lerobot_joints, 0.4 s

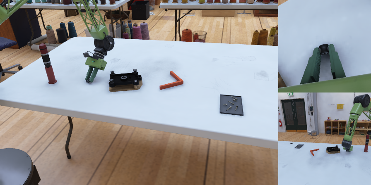R joints -13 54 108 -25 61 170, 686 55 8, -51 -51 -69, -71 71 0, 21. Torso joints 616. Base. Camera 751 -1187 653, 15 84 -52, 98 -21 -7
{"j1.pos": -13.3, "j2.pos": 54.4, "j3.pos": 108.3, "j4.pos": -25.3, "j5.pos": 60.8, "j6.pos": 170.0, "grip.pos": 20, "t1.pos": 616.3, "forward.pos": 0.0, "left.pos": 0.0, "turn_left.pos": 0.0}

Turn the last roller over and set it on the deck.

{"j1.pos": -13.1, "j2.pos": 53.1, "j3.pos": 109.2, "j4.pos": -25.1, "j5.pos": 59.1, "j6.pos": 169.6, "grip.pos": 10, "t1.pos": 616.5, "forward.pos": 0.1, "left.pos": -0.1, "turn_left.pos": 0.0}
